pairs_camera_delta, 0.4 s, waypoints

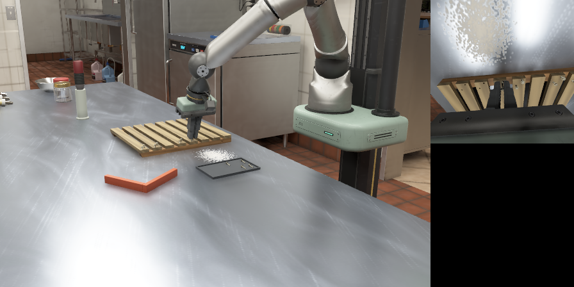R -69 -29 1457, -14 84 52, -87 15 -48, 6. Base. Camera 455, 0 -95 -30

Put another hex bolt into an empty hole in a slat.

position x=+3 y=+5 z=-3 rotation rx=+10.5 ry=-1.8 rz=+5.6 grip=-6
